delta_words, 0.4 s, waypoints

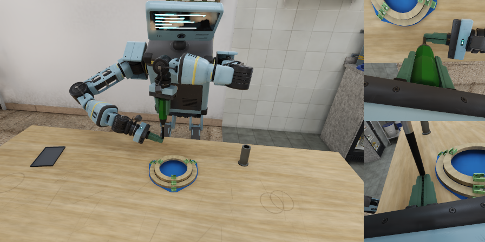R -88 583 889, 93 34 -11, -12 0 -99, 1. L -75 426 885, -2 100 1, -93 -2 36, 33. Base. Camera 656, 1 47 88, 100 -2 0

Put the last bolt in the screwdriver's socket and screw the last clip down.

R up 2 tipaway 0 close 1 L right 0 ccw 8 close 33 B500500500
